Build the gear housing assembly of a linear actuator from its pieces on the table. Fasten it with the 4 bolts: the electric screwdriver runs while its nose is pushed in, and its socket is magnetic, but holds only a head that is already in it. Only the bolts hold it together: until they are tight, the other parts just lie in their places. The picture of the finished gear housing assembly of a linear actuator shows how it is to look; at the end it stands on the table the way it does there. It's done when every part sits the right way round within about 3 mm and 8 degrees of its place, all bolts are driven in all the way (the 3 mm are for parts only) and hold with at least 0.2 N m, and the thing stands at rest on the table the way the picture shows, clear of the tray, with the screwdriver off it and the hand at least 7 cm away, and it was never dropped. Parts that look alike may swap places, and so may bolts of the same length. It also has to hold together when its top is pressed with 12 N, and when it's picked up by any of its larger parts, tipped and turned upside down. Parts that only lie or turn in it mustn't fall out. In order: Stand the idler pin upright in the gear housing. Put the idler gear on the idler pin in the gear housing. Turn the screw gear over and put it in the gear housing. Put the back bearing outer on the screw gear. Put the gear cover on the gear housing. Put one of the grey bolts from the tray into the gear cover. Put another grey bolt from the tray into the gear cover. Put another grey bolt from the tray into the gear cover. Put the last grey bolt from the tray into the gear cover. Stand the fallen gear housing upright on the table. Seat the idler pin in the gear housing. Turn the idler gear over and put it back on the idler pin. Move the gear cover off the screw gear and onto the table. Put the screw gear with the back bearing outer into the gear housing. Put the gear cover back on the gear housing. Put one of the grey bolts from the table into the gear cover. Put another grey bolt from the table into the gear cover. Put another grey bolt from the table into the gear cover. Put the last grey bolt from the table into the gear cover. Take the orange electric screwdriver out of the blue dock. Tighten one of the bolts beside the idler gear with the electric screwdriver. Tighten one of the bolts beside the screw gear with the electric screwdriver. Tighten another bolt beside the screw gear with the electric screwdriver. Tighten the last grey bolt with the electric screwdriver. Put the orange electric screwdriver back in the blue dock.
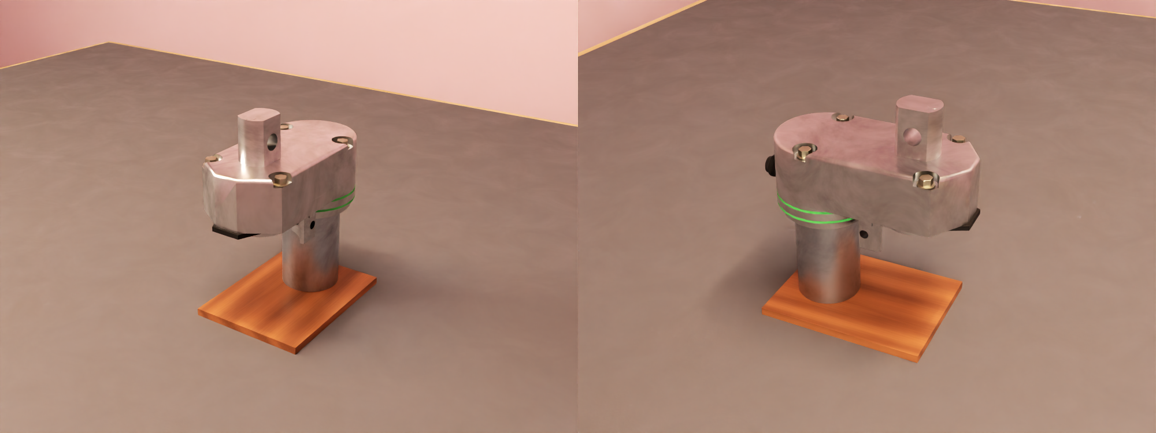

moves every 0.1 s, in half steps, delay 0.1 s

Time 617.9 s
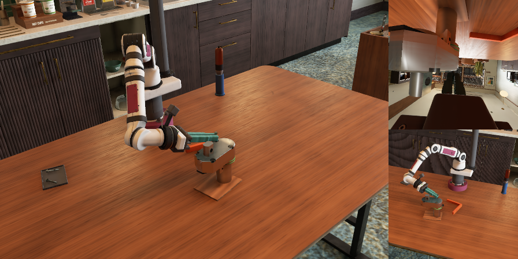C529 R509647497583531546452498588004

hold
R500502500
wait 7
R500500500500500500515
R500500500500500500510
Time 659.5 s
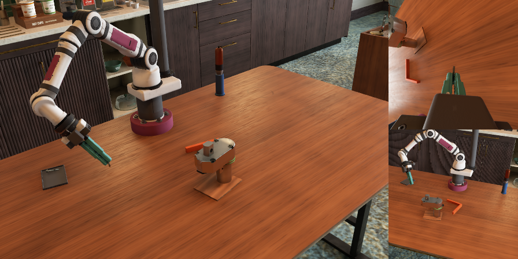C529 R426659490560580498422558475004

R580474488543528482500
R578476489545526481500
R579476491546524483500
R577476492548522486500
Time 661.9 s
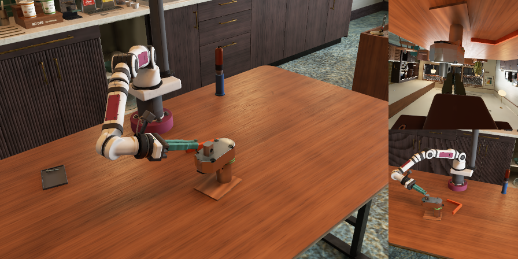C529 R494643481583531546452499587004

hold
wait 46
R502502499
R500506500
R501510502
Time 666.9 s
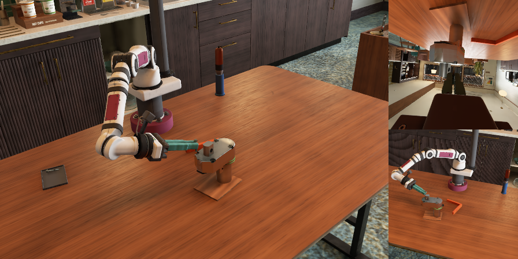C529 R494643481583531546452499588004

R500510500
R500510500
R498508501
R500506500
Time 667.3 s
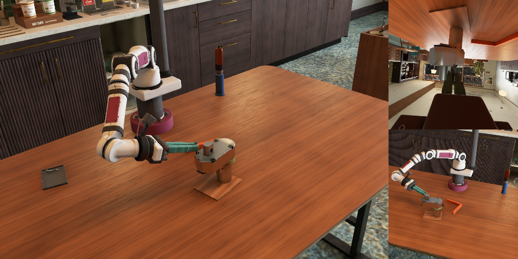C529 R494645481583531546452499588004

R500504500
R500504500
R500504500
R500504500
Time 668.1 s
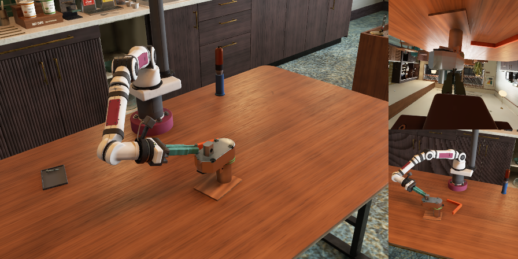C529 R494647481583531546452499588004

R500502500
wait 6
R500500500500500500514
R500500500500500500510
hold
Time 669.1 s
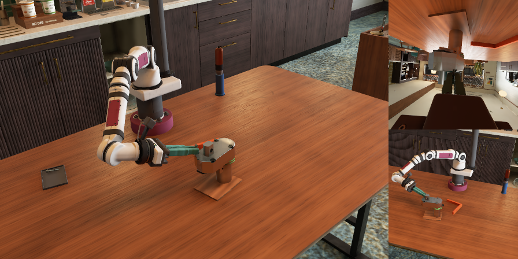C529 R494648481583531546452499588004

hold
hold
R496490498
R492480495
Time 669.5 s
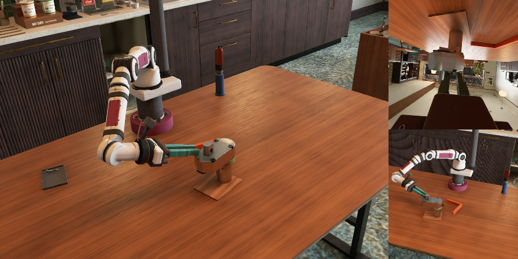C529 R494648481583531546452499588014

R490476495
R491480496
R493488497
hold
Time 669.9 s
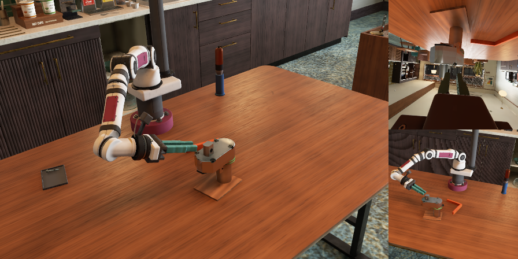C529 R492643480583531546452499588014

hold
hold
hold
hold
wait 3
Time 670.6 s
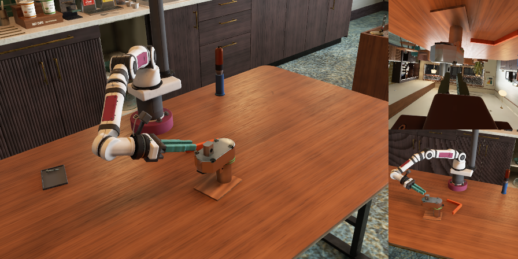C529 R492643480583531546452499588014

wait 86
R500494500
R500486500
R494486501494500499500
R486492504486498497500
R474500507473498495496
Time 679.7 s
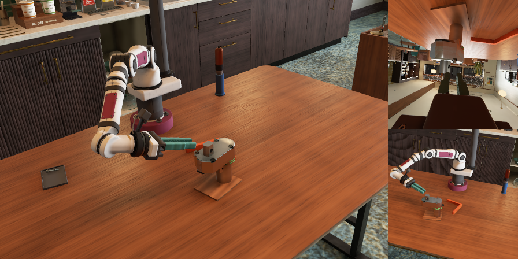C529 R491641480583532546452500588014

R463506509461498494500
R454510510452496495500
R448514511447492495500
R442516513444490497500
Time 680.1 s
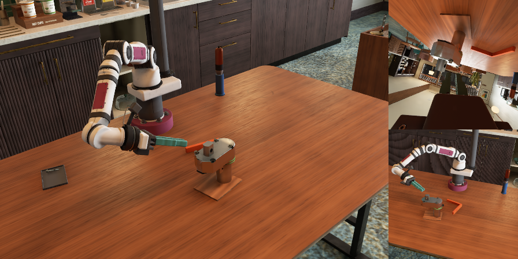C529 R486641482584538539452520585010

R440518514443488500500
R440516514443486503500
R439514512444486505500
R437514513445484506500
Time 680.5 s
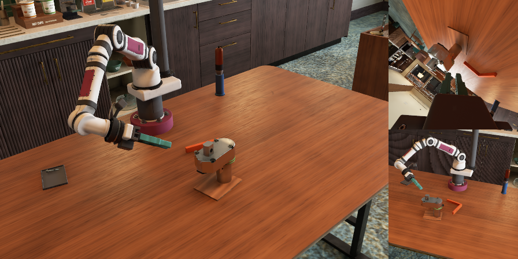C529 R472645485583551524447556564010

R437516513447480510500
R439516515448478511500
R437514516449478513500
R436514514450476515500
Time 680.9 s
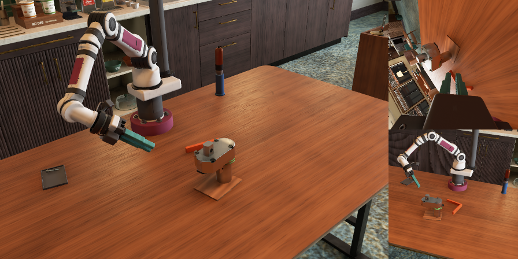C529 R460648488577562512437572531010

R436514514451474516500
R434514515453472520500
R432516516454470521500
R433516518458468524500
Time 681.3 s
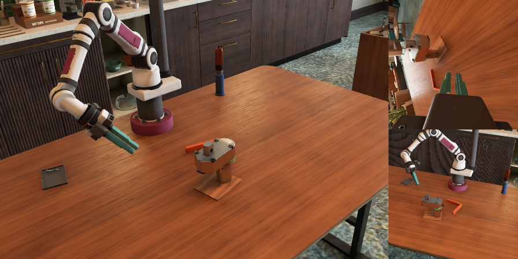C529 R446650491569573500427568493010

R433516518459468525500
R432516519462466526500
R431518517465464527500
R430518516467462530500
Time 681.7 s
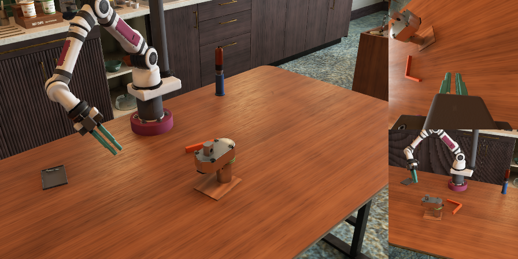C529 R433654495557582490423548458010

R431518517470462531500
R430516520474460530500
R430516520478458533500
R428516521481458533500
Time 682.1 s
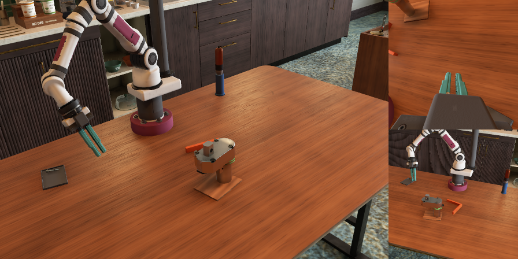C529 R418657499543589485432520430010

R427514520482456532500
R427514520485456533500
R427514520490456532500
R426514521494454532500
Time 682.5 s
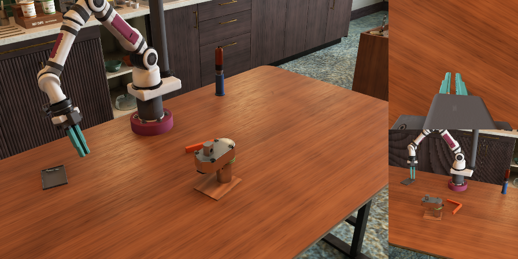C529 R406660503529594483452499412010

R426514521497452533500
R426514521500452533500
R424514522503452531500
R428512521508454528500
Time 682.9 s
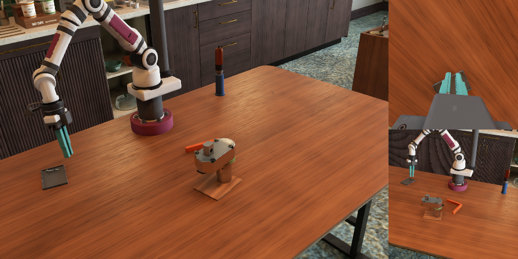C529 R389663509510598486490487401010

R435512520510458524500
R444508516510464520500
R456508513508472516500
R468508509507480512500
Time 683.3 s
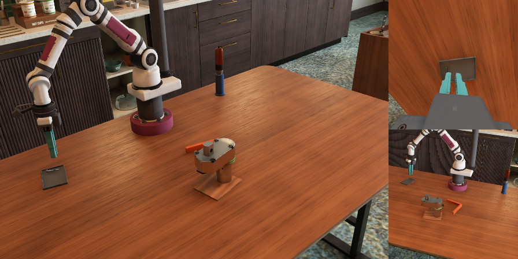C529 R376666513498600493522493403010

R478510507505486508500
R488516503503492505500
R493524500502496503500
R494526499501498502500
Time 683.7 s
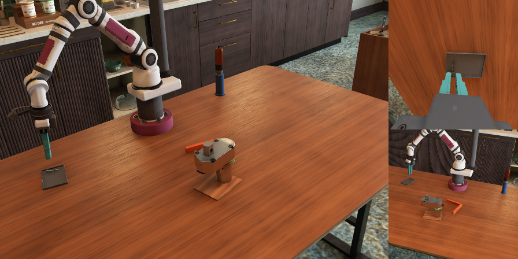C529 R371668515492600495533498406010

R497524499
R498516501
R500508500
R500502500
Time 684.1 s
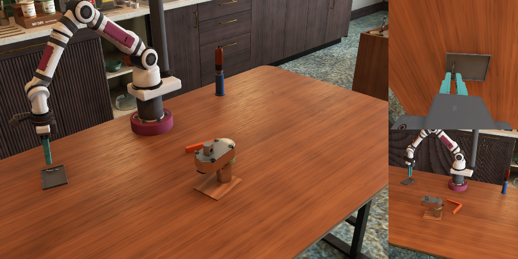C529 R370673515492600496534499406010

hold
hold
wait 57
R500506500
R500516500
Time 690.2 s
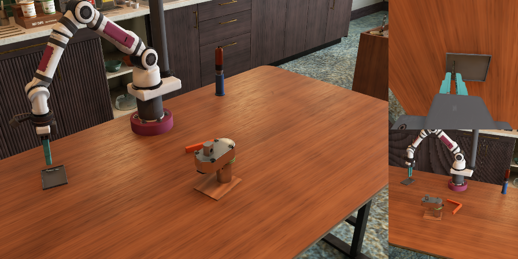C529 R370673515492600496534499406010

R500524500
R498528501
R498526501
R500520500
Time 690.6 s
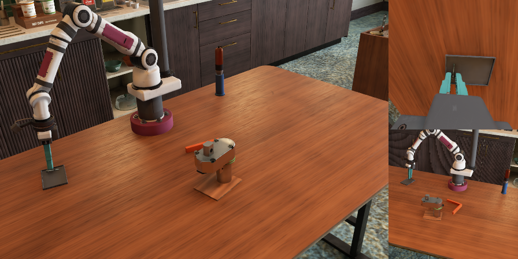C529 R370679515492600496534499406010

R500514500
R500510500
hold
R500504500
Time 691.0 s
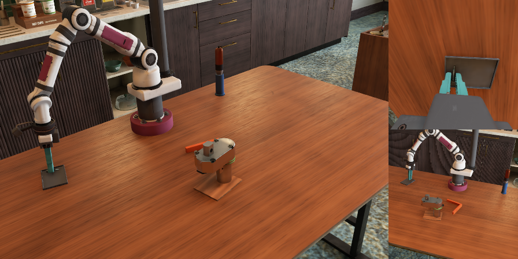C529 R370681515492600496534499406010

hold
R500502500
R500500500500500500491
hold
hold
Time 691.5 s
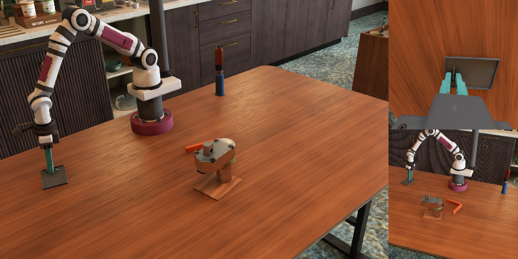C529 R370682515492600496534499406010

hold
hold
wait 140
R500496500
R500486500
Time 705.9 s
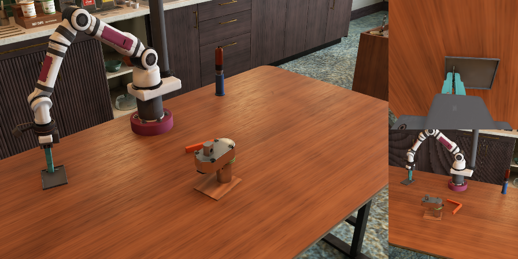C529 R370682515492600496534499406004

R503476498499502498500
R508468497501506497500
R520470494501516494500
R536478489501526490500
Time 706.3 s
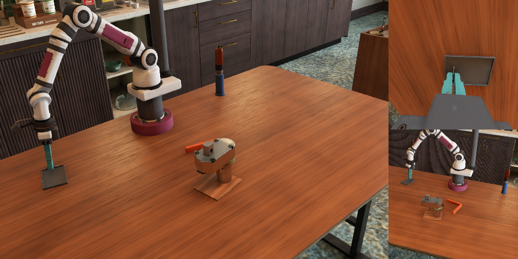C529 R370678515492600496533499406004

R551486484502536485500
R564486481503546482500
R570484480504550481500
R572484479508552479500
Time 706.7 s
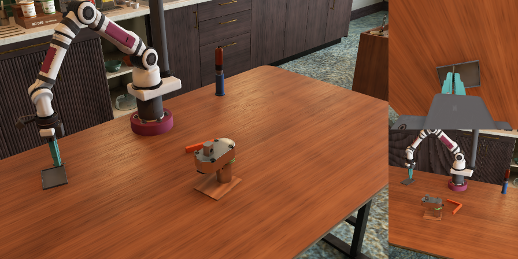C529 R380673511500600498508498400004

R571484477510552478500
R573484478510552478500
R574484479511552479500
R575484481514552477500
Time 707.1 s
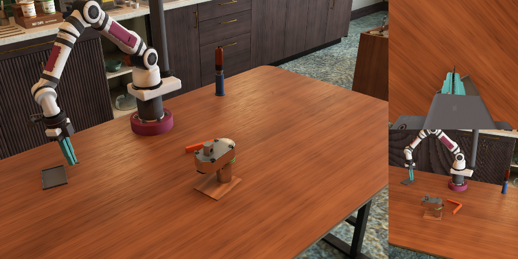C529 R395670507514599502471506404004

R574484479517550478500
R573484478517550478500
R574482475519548478500
R574482475521548477500
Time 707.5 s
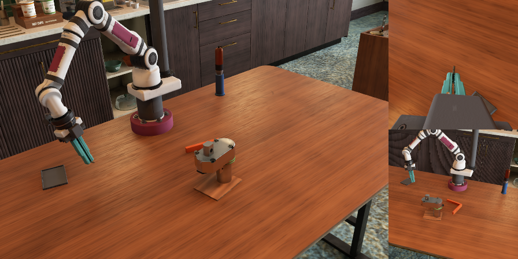C529 R410666502529595505441522422004

R575482477524546478500
R576482478524546478500
R576480478527544479500
R575480477530544476500
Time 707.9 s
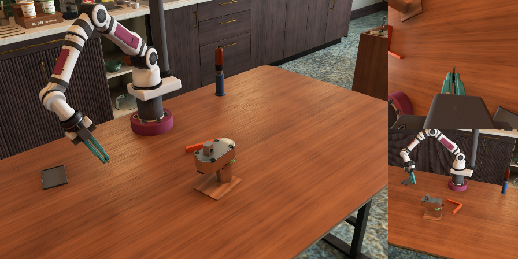C529 R425662497545589507424542451004

R577478476531542478500
R575480477533540477500
R575480477536538478500
R576478478538536478500
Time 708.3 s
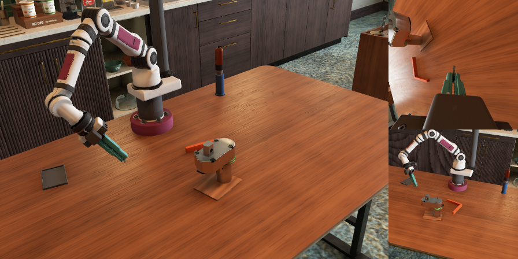C529 R439658492558581510422559481004

R576478478538534478500
R576478478541534479500
R573480478541530479500
R574480479544528480500
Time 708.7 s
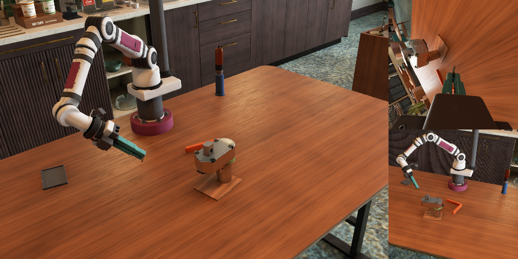C529 R456653487574566515433570523004

R573480478547526480500
R572478476548524479500
R572476476549520481500
R574476475549518481500
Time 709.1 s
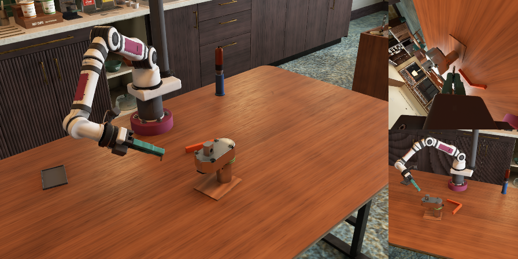C529 R469650483583552520447566552004

R572476476550516483500
R570476475551514484500
R568476476553510483500
R569476478553508483500
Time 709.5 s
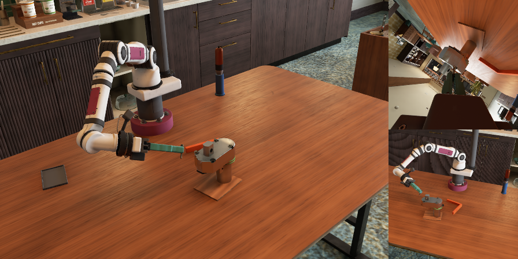C529 R486644477592530526462544581004

R567478479551506484500
R561480481546504487500
R550484483540502489500
R538490488532500491500
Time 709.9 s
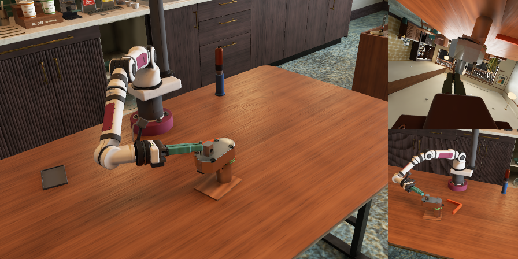C529 R499640473594511531468516593004

R525500491525500494500
R516514495514500496500
R510522496508500497500
R503524498
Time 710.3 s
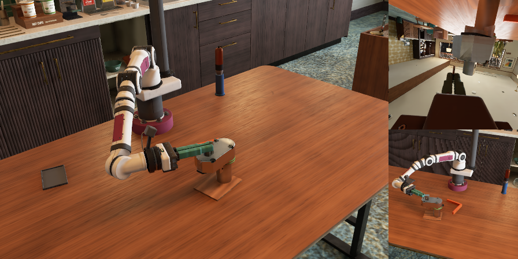C529 R505640472594501533467500594004

R499518498
hold
R500502500
hold
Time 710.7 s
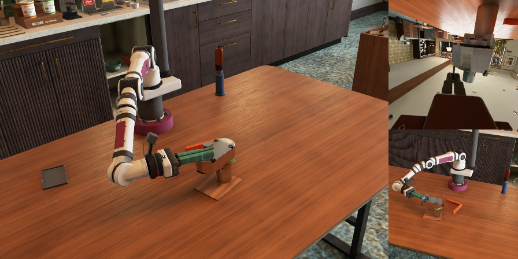C529 R506643471594499533467499594004

hold
hold
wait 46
R502502499
R503506501
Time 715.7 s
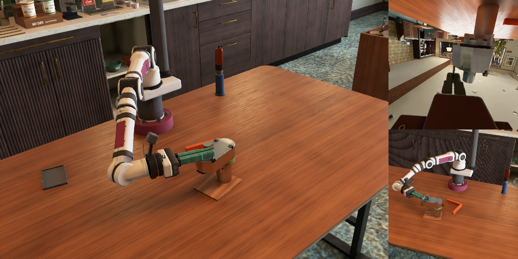C529 R506643471594500533467499594004

R503508501
R500508500
R500508500
R500508500
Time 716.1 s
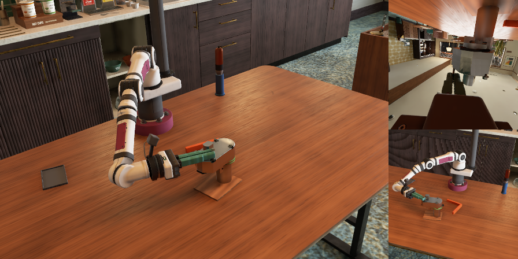C529 R506645471594500533467499594004

hold
R500502500
R500504500
R500506500
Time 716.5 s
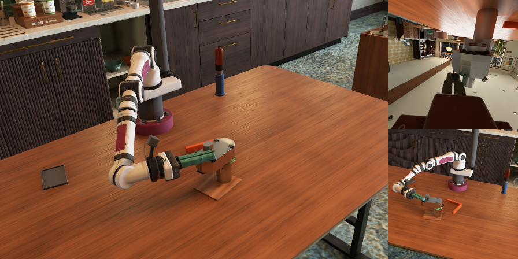C529 R506646471594500533467499594004

R500506500
R500506500
R500506500
hold
